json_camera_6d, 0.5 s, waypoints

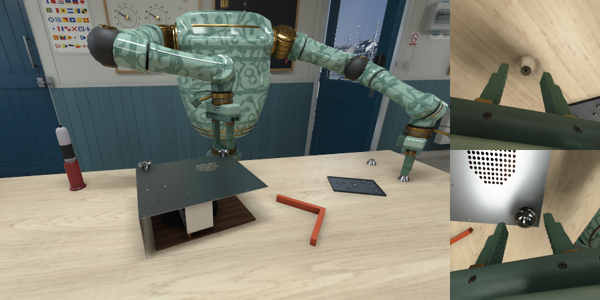R -6 -25 665, 2 94 34, -65 -25 72, 52. L 627 66 726, 2 94 35, -73 25 -63, 46. Base. Camera 364, -1 -94 -35
{"right": {"position": [-0.006, -0.025, 0.665], "rotation": [-0.760, 0.237, -0.605, -0.649, -0.248, 0.719], "gripper": 0.052}, "left": {"position": [0.627, 0.066, 0.726], "rotation": [0.683, 0.248, -0.687, -0.730, 0.252, -0.635], "gripper": 0.046}, "base": [0.000, 0.000, 0.000]}

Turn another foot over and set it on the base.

{"right": {"position": [-0.005, -0.025, 0.665], "rotation": [-0.760, 0.237, -0.605, -0.649, -0.247, 0.719], "gripper": 0.052}, "left": {"position": [0.626, 0.095, 0.735], "rotation": [0.683, 0.247, -0.687, -0.730, 0.253, -0.635], "gripper": 0.046}, "base": [0.000, 0.000, 0.000]}
